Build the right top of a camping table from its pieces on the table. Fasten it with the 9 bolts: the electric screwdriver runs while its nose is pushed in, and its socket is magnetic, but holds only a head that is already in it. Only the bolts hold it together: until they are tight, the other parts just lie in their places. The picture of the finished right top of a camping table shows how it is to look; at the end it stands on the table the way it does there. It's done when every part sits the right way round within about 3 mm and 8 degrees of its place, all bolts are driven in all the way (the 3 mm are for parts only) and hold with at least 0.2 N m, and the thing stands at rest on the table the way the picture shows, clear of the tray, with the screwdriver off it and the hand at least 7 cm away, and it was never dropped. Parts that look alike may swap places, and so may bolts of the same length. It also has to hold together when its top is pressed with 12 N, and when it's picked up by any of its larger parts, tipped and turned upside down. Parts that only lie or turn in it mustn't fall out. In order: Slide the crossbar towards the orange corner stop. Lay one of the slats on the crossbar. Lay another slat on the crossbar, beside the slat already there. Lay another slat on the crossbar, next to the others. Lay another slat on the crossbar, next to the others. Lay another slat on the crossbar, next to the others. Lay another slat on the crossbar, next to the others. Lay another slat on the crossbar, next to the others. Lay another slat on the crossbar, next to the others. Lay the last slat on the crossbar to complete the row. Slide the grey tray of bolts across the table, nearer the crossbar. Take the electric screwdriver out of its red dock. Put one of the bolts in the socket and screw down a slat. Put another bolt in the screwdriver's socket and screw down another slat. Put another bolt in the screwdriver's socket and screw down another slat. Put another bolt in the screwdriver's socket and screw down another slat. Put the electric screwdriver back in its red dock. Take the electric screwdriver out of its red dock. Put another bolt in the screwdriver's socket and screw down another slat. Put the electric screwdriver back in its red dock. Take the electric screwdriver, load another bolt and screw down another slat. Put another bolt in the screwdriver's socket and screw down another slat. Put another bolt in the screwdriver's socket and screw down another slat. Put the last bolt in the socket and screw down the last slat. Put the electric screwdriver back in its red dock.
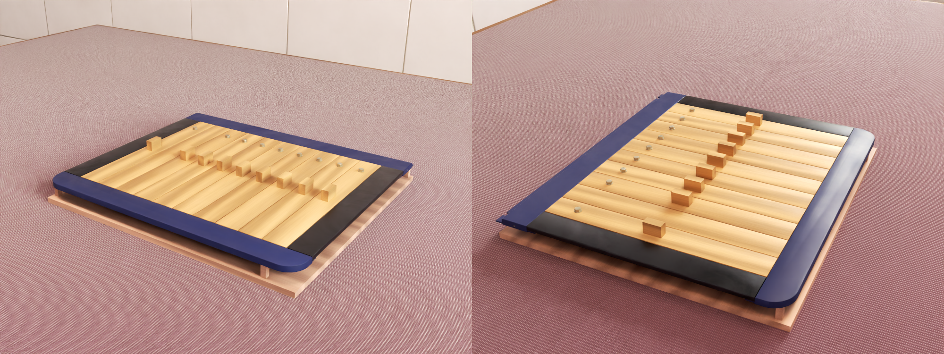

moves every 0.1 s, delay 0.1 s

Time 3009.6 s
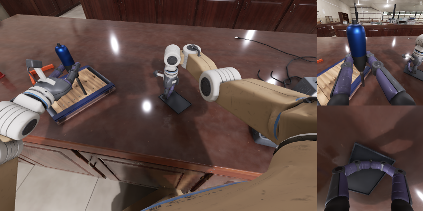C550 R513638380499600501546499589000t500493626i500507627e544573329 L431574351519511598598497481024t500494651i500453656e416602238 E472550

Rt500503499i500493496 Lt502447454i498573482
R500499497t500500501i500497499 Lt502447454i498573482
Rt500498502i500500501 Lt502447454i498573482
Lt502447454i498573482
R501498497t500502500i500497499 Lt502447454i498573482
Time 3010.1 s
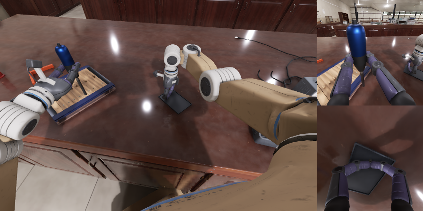C550 R513638379499600501546499589000t500492627i500507628e543573329 L431574351519511598598497481024t500494651i500453656e416602238 E472550

Lt502447454i498573482
Rt500503500i500495498 Lt502447454i498573482
Rt500504499i500494497 Lt502447454i498573482
R500498497i500493496 Lt502447454i498573482
Rt500505498i500492496 Lt502447454i498573482
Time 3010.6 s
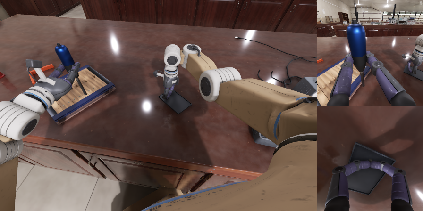C550 R513638379499600501546499589000t500493628i500507629e543573329 L431574351519511598598497481024t500494651i500453656e416602238 E472550

Ri500491495 Lt502447454i498573482
R501498497t500505497 Lt502447454i498573482
Rt500506497i500490494 Lt502447454i498573482
Rt500506496i500489493 Lt502447454i498573482
Rt500507496 Lt502447454i498573482
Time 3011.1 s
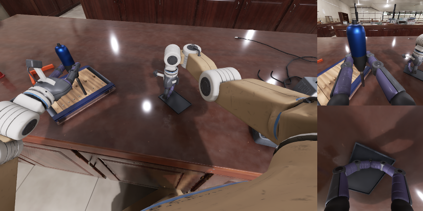C550 R513638379499600501546499589000t500493628i500507629e543573329 L431574351519511598598497481024t500494651i500453656e416602238 E472550

R501497498i500488492 Lt502447454i498573482
R501495498i500487492 Lt502447454i498573482
R500494498i500488492 Lt502447454i498573482
R500493497t500504498i500492495 Lt502447454i498573482
R500492497t500502499i500496497 Lt502447454i498573482
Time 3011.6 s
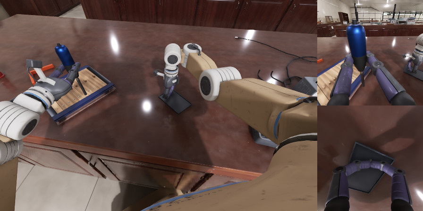C550 R513637379499600501546499589000t500493628i500506629e543573329 L431574351519511598598497481024t500494651i500453656e416602238 E472550

R500492497t500501500i500496498 Lt502447454i498573482
R500493497 Lt502447454i498573482
Lt502447454i498573482
R501496498t500502499 Lt502447454i498573482
Lt502447454i498573482
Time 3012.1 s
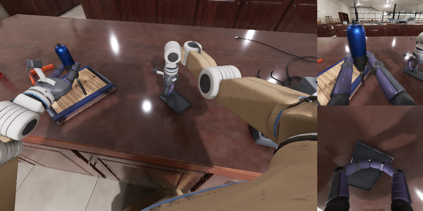C550 R513634379499600501546499589000t500493629i500506629e543572329 L431574351519511598598497481024t500494651i500453656e416602238 E472550

Lt502447454i498573482
Lt502447454i498573482
Lt502447454i498573482
Lt502447454i498573482
Lt502447454i498573482
Lt502447454i498573482
Lt502447454i498573482
Lt502447454i498573482
Lt502447454i498573482
Lt502447454i498573482
Lt502447454i498573482
Lt502447454i498573482
Lt502447454i498573482
Lt502447454i498573482
Lt502447454i498573482
Lt502447454i498573482
Lt502447454i498573482
Lt502447454i498573482
Lt502447454i498573482
Lt502447454i498573482
Lt502447454i498573482
Lt502447454i498573482
Lt502447454i498573482
Lt502447454i498573482
Lt502447454i498573482
Lt502447454i498573482
Lt502447454i498573482
Lt502447454i498573482
Lt502447454i498573482
Lt502447454i498573482
Lt502447454i498573482
Lt502447454i498573482
Lt502447454i498573482
Lt502447455i498573482
Lt502447454i498573482
Lt502447454i498573482
Lt502447454i498573482
Lt502447454i498573482
Lt502447454i498573482
Lt502447454i498573482
Lt502447454i498573482
Lt502447454i498573482
Lt502447454i498573482
Lt502447454i498573482
Lt502447454i498573482
Ri500496497 Lt502447454i498573482
Lt502447454i498573482
Lt502447454i498573482
Lt502447454i498573482
Lt502447454i498573482
Lt502447454i498573482
Lt502447454i498573482
Lt502447454i498573482
Lt502447454i498573482
Lt502447454i498573482
Lt502447454i498573482
Lt502447454i498573482
Lt502447454i498573482
Rt500502500 Lt502447454i498573482
Lt502447454i498573482
Lt502447454i498573482
Ri500495497 Lt502447454i498573482
Lt502447454i498573482
Lt502447454i498573482
Lt502447454i498573482
Lt502447454i498573482
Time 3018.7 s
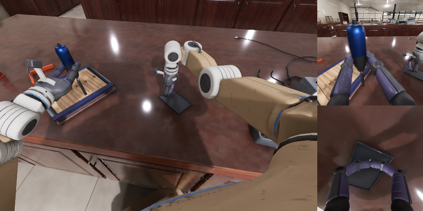C550 R513634379499600501546499589000t500494629i500507630e543571329 L431574351519511598598497481024t500494651i500453656e416602238 E472550

Lt502447454i498573482
Lt502447454i498573482
Lt502447454i498573482
Lt502447454i498573482
Lt502447454i498573482
Lt502447454i498573482
Lt502447454i498573482
Lt502447454i498573482
Lt502447454i498573482
Lt502447454i498573482
Lt502447454i498573482
Lt502447454i498573482
Lt502447454i498573482
Lt502447454i498573482
R500497497 Lt502447454i498573482
R500496497 Lt502447454i498573482
R499494498 L500498498t502447454i498573482
R498492498501500501500 L499498497t502447454i498573482
R496490499502500502500 L499498497500500499500t502447454i498573482
R493489500502500503500 Lt502447454i498573482
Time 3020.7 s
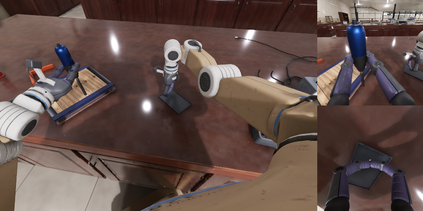C550 R512632380497600503546499589000t500494629i500507630e542571329 L431574351519511598598496481024t500494651i500453656e416602238 E472550

R489489501503500504500 L500498498t502447454i498573482
R485489502504500505500 L499499497501499499500t502447454i498573482
R482490502504500506500 L498499496501499498500t502447454i498573482
R479492503505501507500 L498499495t502447454i498573482
R477494504506500508500 L498500495500499498500t502447454i498573482
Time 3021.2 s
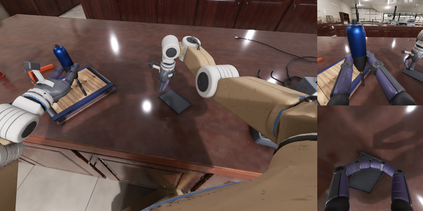C550 R505628382490599508547498588000t500494629i500507630e541571329 L430574350518509598598494482024t500494651i500453656e417603237 E472550

R478495503506499509500 L498500495500499497500t502447454i498573482
R478495502505499509500 L498500495501499497500t502447454i498573482
R477496500505499509500 L498500495501499497500t502447454i498573482
R475495500506498509500 L497500494500499497500t502447454i498573482
R475495499506497509500 L497499495500499497500t502447454i498573482
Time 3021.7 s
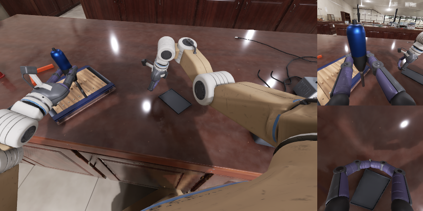C550 R492626384475595517546496589000t500494629i500507630e539575326 L429575348517508598598489484024t500494651i500453656e418604234 E472550

R475495498505497509500 L497499495501499497500t502447454i498573482
R474495496505496510500 L498500494501499497500t502447454i498573482
R473495495505496510500 L498500493501499496500t502447454i498573482
R473495493505495510500 L497500493501499496500t502447454i498573482
R474496491504495510500 L496500493501499496500t502447454i498573482
